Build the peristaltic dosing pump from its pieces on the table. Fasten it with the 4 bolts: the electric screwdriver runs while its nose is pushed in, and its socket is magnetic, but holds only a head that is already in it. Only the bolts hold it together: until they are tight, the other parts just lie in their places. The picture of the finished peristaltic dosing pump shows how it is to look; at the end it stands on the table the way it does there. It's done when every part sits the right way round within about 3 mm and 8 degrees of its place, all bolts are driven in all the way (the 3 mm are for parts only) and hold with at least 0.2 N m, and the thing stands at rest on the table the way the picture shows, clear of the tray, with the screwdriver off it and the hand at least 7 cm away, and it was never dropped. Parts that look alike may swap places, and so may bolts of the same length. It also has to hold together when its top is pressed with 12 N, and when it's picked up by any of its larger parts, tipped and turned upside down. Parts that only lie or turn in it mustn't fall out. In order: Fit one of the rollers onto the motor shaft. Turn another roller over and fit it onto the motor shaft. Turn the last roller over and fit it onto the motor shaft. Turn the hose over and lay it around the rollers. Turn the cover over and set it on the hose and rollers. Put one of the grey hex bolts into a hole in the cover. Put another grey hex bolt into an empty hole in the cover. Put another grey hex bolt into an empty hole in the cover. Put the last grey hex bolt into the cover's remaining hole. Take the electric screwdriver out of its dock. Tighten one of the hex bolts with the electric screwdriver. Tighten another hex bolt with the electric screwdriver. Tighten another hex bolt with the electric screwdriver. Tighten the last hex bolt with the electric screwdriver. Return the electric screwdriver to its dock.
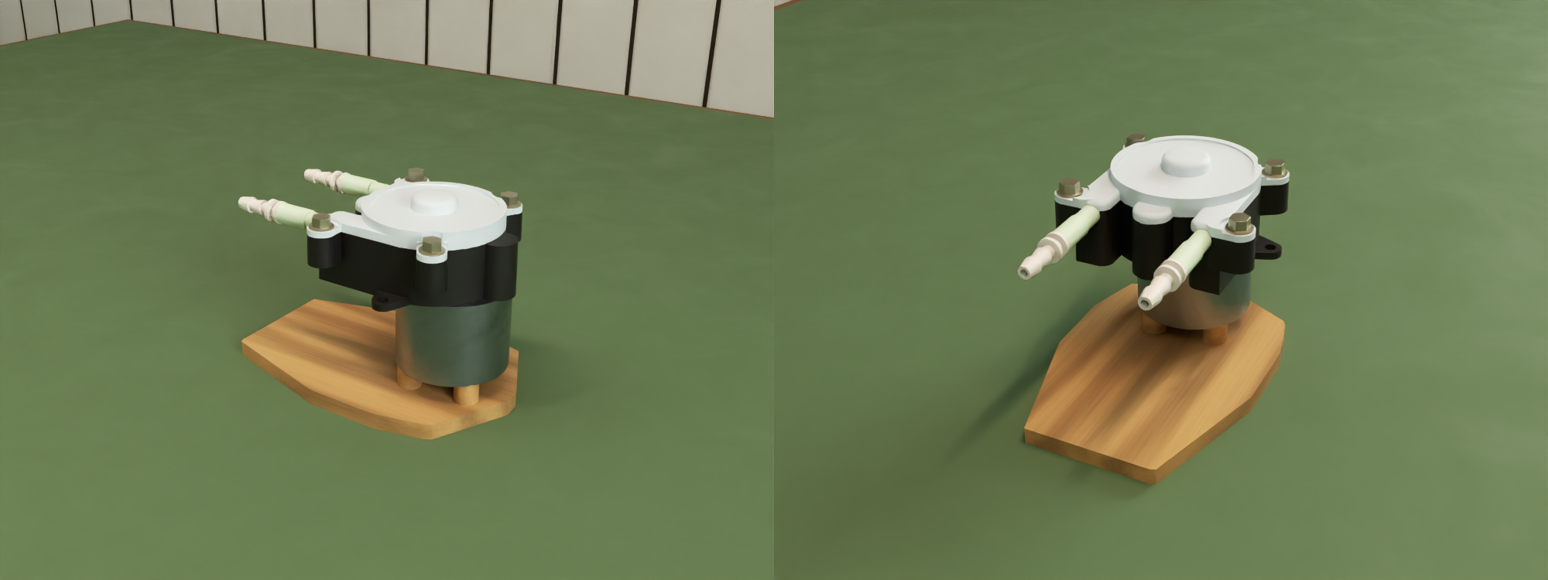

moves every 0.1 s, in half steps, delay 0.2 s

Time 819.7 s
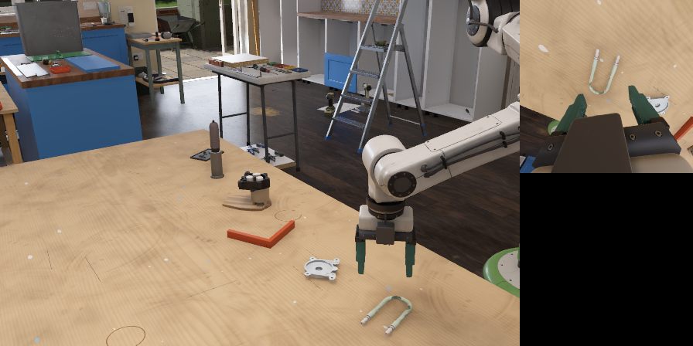C521 R554638474505600506403503524078e627547464

R497508493509564501500
R497508493510564503500e485504504
R497508493513564502500
R500508493512566504500
R498510496512566504500
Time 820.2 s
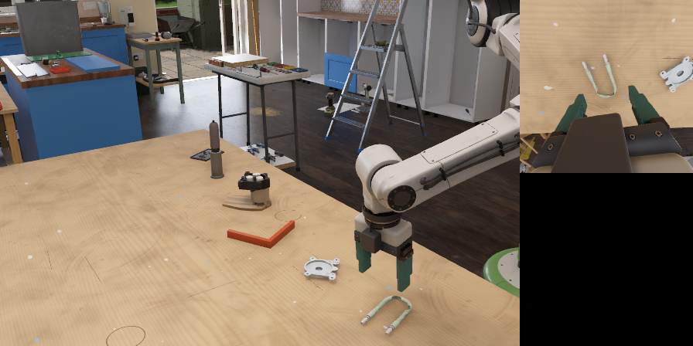C521 R553640472509599511433498574078e624549464

R498508496512564504500
R499510494514564505500e486508502
R500510493515564506500
R499508494514564508500
R498510496514562508500
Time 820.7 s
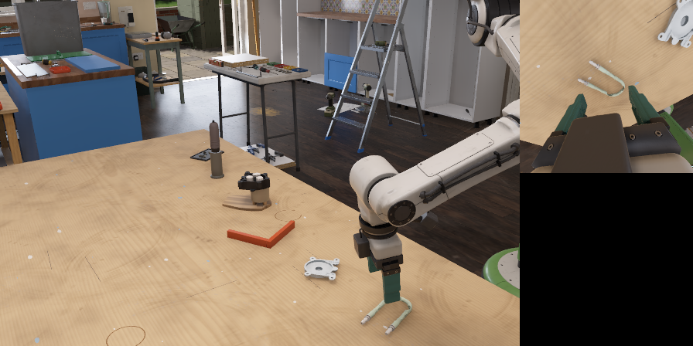C521 R553643471514598516487486598078e620552465

R499510494517562507500e485510504
R498510496519564508500
R498510496517564510500
R498510496517562510500
R499510494517562510500e483508507
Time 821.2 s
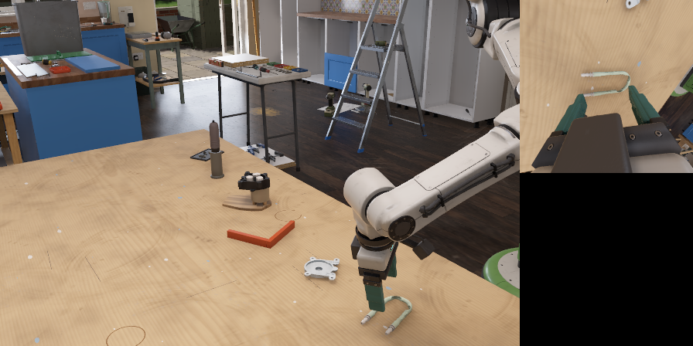C521 R553646469518596522544472586078e617555466

R500510497519562511500
R498510499518562513500
R500510497519560514500
R500510497521560512500
R499510494522562514500e480508508
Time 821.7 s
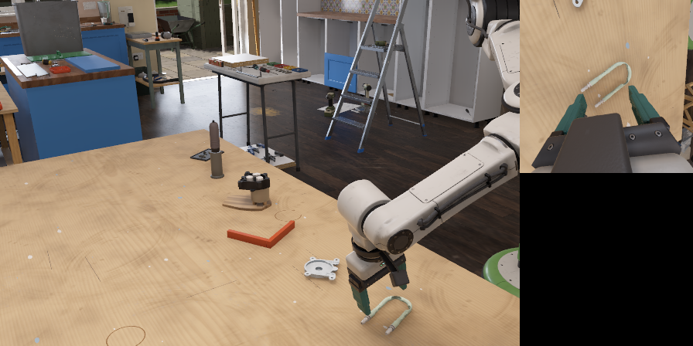C521 R552649468523594527587468537078e613559468

R499510494521562515500
R499510494521560515500
R498510499523558516500
R500512500523558516500
R501512498523556516500
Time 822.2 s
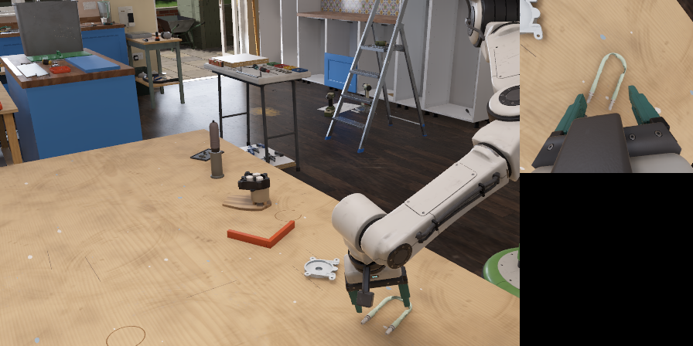C521 R552651467527591531596477484078e608562471

R500510497521552515500e477506511
R501506498516540512500
R500502500510526507500
R500502500505512504500
hold
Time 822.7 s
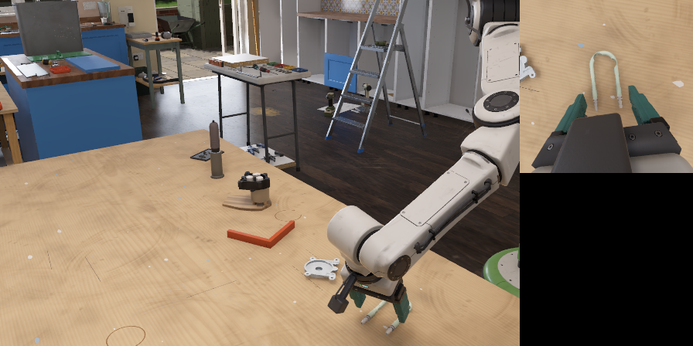C521 R552654467530588535578498437078e603565473

hold
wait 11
R502502501
R502508501
R502516501
R502522501
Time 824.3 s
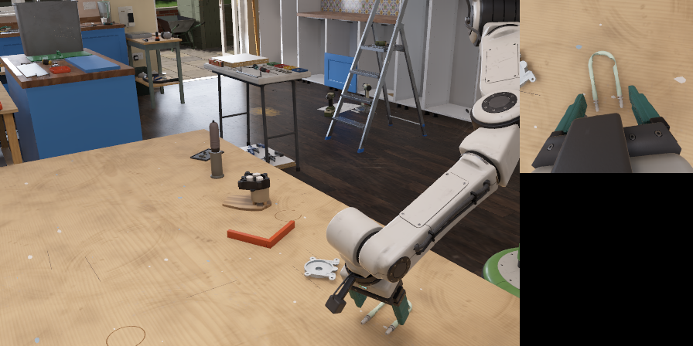C521 R552655467531588536576500435078e602566474

R502524501
R502518501
R500510500
hold
hold
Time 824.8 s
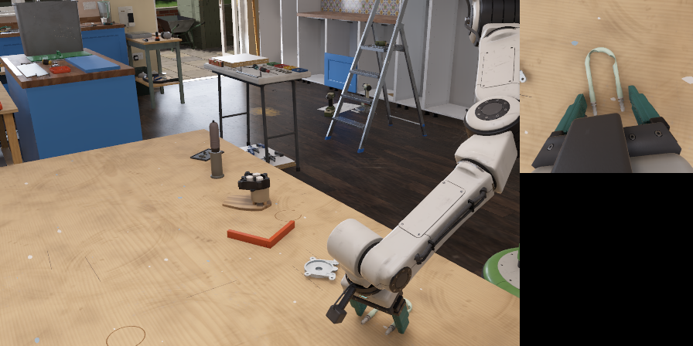C521 R552660467531588536576500435078e601569476

R500498500500500500495
hold
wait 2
R502500501500500500495
hold
R500500500500500500495
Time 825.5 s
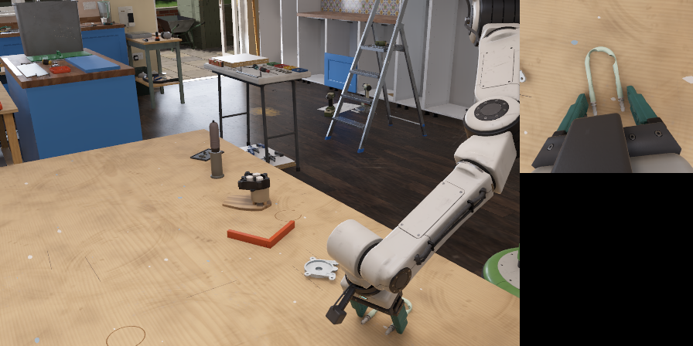C521 R552660467531588536576500435073e600569476

hold
R500500500500500500495
hold
hold
hold
